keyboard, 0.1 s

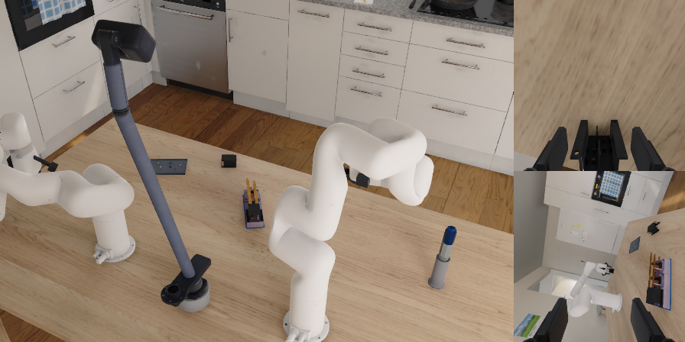R 241 970 1357, -89 0 46, 12 97 23, 70. L -787 1181 1509, 1 100 0, -9 0 -100, 70. Camera 1240, 0 60 80, 100 0 0

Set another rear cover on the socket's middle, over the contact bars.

L> a1 x40
